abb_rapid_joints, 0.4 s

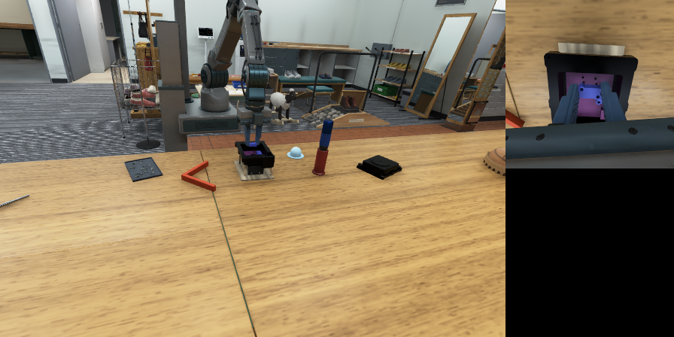R joints 71 34 -19 102 14 46 -11, 103 -509 102, 0 0 -100, 100 7 0, 28. Torso joints 454. Base. Camera -177 -1334 458, 29 83 -47, 95 -30 6
MoveAbsJ [71.1,33.7,-18.6,102.3,14.2,46.3,-10.6], vmax, fine, tool0;
g_MoveTo 27.5;
Set_torso [454.3];
Set_base [0.0,0.0,0.0];

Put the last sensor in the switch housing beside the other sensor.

MoveAbsJ [71.0,35.2,-18.5,103.6,14.6,43.4,-10.3], vmax, fine, tool0;
g_MoveTo 21.6;
